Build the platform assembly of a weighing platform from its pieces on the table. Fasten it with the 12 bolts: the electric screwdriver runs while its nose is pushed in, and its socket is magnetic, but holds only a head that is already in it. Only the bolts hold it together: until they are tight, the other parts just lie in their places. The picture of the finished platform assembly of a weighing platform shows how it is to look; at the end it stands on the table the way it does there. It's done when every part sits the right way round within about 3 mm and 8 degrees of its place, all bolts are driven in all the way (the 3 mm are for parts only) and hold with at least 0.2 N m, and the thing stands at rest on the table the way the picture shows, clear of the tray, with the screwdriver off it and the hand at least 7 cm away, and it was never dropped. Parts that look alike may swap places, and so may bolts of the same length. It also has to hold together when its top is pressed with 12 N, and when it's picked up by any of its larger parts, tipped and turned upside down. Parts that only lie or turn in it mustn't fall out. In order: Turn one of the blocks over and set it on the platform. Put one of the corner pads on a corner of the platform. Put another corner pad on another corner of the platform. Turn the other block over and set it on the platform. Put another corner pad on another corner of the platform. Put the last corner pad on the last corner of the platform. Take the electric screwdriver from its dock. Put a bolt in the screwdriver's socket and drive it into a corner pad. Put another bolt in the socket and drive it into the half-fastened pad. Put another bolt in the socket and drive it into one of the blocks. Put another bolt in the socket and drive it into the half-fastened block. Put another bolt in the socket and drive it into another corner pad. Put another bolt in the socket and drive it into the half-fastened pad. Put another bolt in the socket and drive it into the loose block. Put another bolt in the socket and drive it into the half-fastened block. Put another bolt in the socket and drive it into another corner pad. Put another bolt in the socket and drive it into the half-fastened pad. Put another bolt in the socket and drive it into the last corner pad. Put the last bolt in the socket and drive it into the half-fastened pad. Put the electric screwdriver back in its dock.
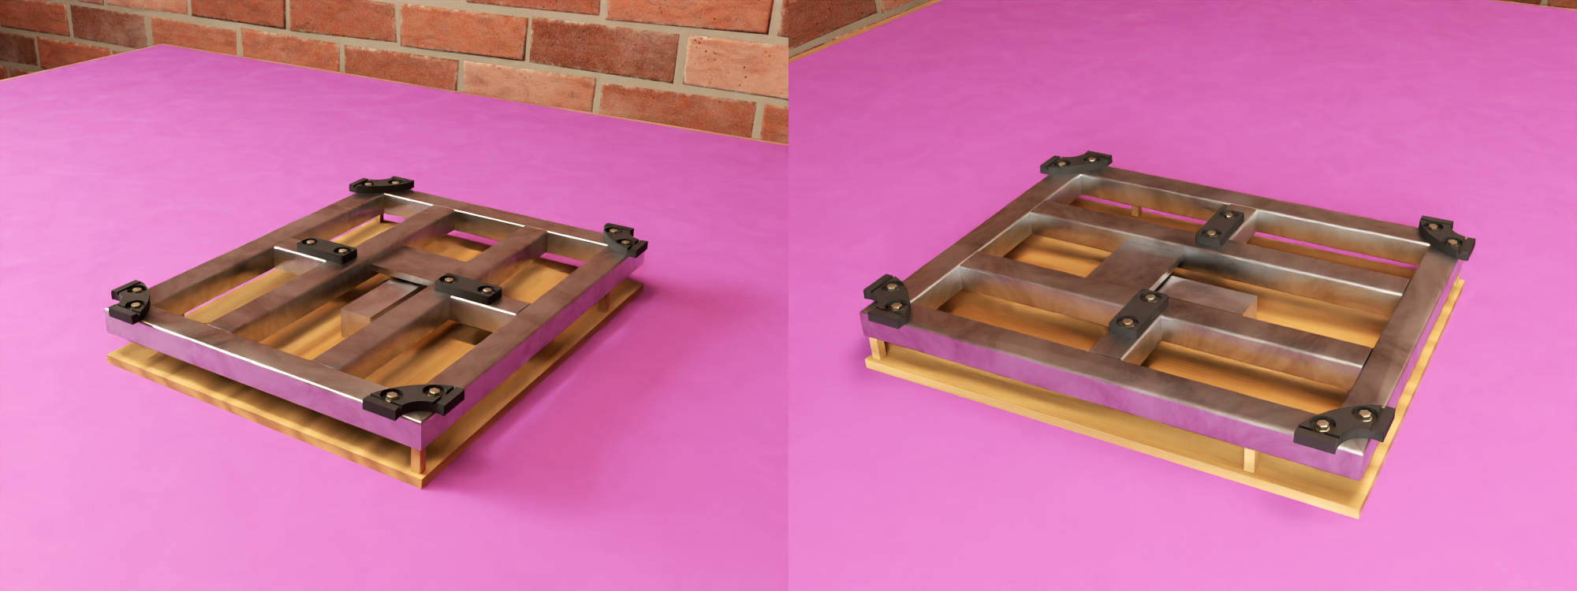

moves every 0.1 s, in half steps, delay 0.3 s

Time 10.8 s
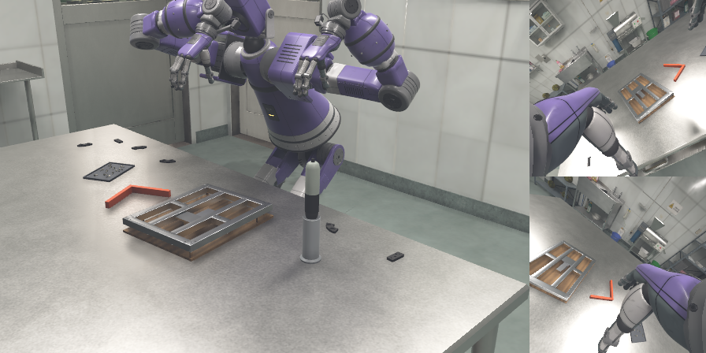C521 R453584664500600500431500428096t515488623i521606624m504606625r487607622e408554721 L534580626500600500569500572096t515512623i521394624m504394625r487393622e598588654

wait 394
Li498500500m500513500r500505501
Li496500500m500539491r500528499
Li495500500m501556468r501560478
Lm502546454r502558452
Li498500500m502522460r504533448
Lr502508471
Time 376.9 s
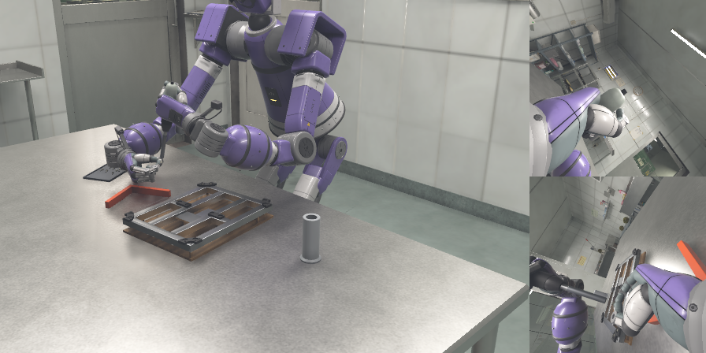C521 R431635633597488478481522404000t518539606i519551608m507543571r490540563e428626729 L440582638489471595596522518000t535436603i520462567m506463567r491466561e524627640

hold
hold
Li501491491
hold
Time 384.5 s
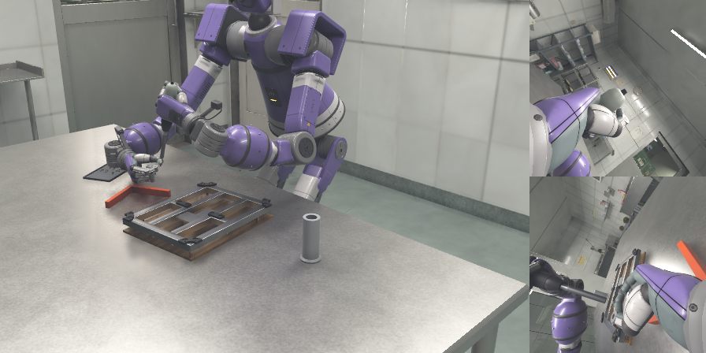C521 R431635633597488478481522404000t518539606i519551608m507543571r490540563e428626729 L440582638489471595596522518000t535436603i520462567m505463566r491466562e524627640

R502490498500490498500 Lr499491490
R500492498500496500500
hold
R500496500
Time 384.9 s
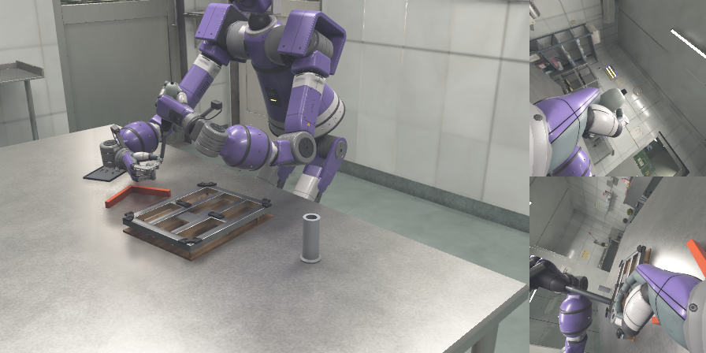C521 R432633632598486486490522403000t518539606i519551608m507543571r490540563e427624725 L440582638489471595596522518000t535436603i520462567m505463566r491466562e524627640

R500496500500504500500
R500496500498508502500
R500498502498510502500
R500498502498510502500
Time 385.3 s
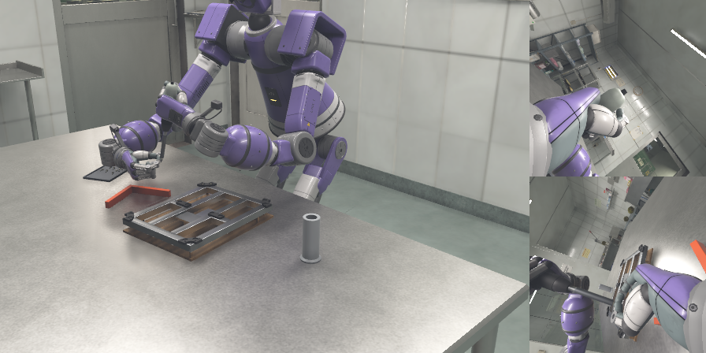C521 R432632632598487487490522403000t518539606i519551608m507543571r490540563e426623724 L440582638489471595596522518000t535436603i520462567m505463566r491466561e524627640

R500498500496512502500 Li500491490
R502500500496512502500
R500502502498510502500
R500502502
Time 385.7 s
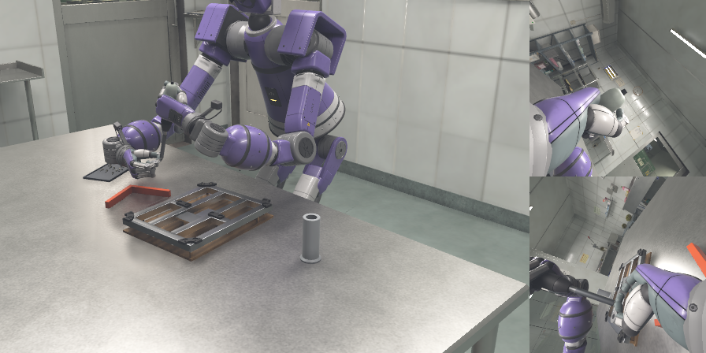C521 R432631632597488480483521404000t518539606i519552608m507543571r490540563e428625728 L440582638489471595596523518000t535436603i520462567m505463566r491466561e524627640

R500504502 Li501491490
R498506502 Lm500490493
hold
R500502500
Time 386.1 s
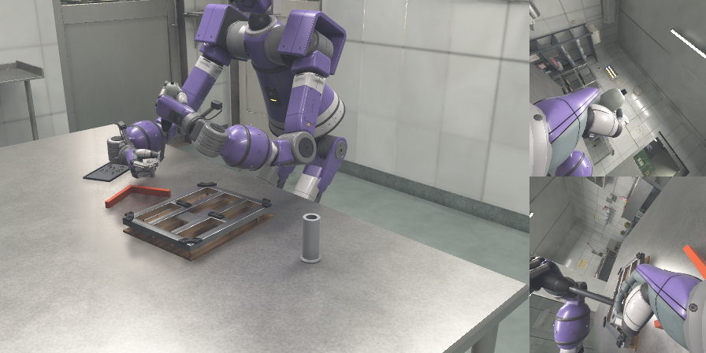C521 R432632632596489475477519405000t518539606i519552608m507543571r490540563e429628731 L440582638489471595596522518000t535436603i519462567m505463566r491466561e524627640

hold
Li502491490
Lr499491491
hold
hold
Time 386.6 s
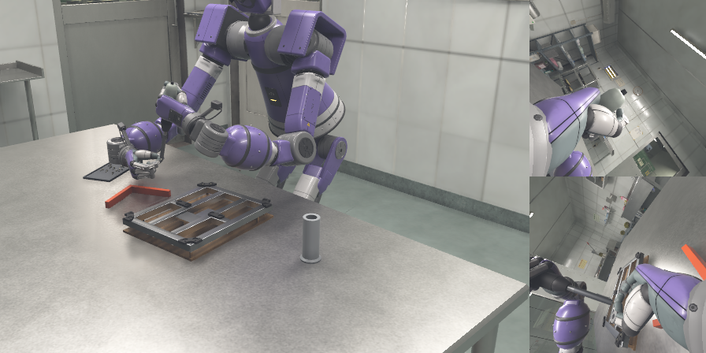C521 R432632632596489475477519405000t518539606i519552608m507543571r490540563e430628731 L440582638489470595596522518000t535436603i520462567m505463567r491466561e524627640

hold
hold
hold
hold
hold
Li501491491
hold
hold
hold
hold
hold
hold
hold
Lm500490492
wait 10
Lr500491490
hold
hold
hold
Li500491490
hold
hold
Li501491490
hold
hold
Lr499491490
hold
hold
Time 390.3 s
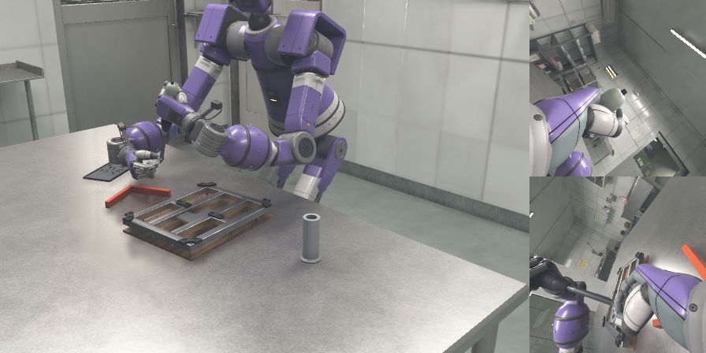C521 R432632632596489475477519405000t518539606i519552608m507543571r490540563e430628731 L440582638489471595596522518000t535436603i520462567m506463566r491466561e524627640

hold
Lm499490493
hold
Li502491490
hold
Lr499491491
hold
Lm500490493
hold
Rt500501500i500499500
Rt500499500i500501500
Rt500498500i500502500
Rt500497500i500503500 Lm500490492
Rt500495500i499507500m500500501r500500501
Rt500497500m500500502r500500502
Rt500499500 Li501491491
R496502502m499500502r500500502 L502498498
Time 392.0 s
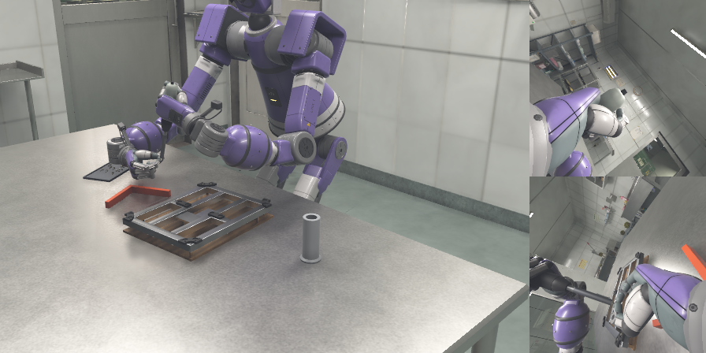C521 R432632632596489475477519405000t518537606i519554608m507543571r490540563e430628731 L440582638489471595596522518000t535436603i520462567m505463567r490466561e524627640

R480504506 L510492492
R464504512500500502500 L516486482498498498500
R448506525502496508500m500500501 L514490474498496498500m501490493
R436508535502490516500 L512496468496494498500
